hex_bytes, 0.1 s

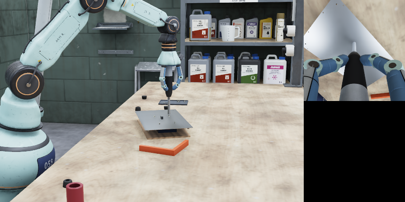R 67 318 1746, 0 100 -2, 42 -2 -91, 24, tips 0 -20 146, 16 10 146, -18 10 146. Base. Camera 1244, 0 21 98, 100 1 0

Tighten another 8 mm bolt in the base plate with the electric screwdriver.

7F18057F1800800800F017F3800800800800800800800800800800800
